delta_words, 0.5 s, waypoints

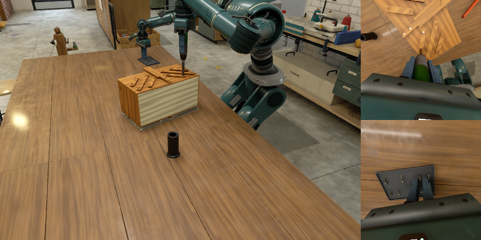R -242 587 1739, -1 100 0, -62 0 78, 11. L 12 322 1050, -1 100 -1, 23 1 97, 31. Base. Camera 1373, 0 53 85, 100 0 0

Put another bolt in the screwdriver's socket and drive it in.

R right 0 L down 6 tipright 1 close 30 B500500500
